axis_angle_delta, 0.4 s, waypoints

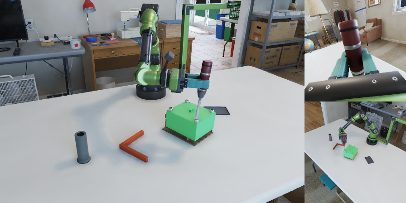R 513 -35 263, 54 84 -4, 84 -54 0, 34. Camera 1163 -548 581, -81 39 -44, 43 90 1

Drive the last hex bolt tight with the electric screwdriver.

position: 0.0 0.1 -0.5; rotation: 0.93 0.19 0.31 0.3; gripper: 0.0
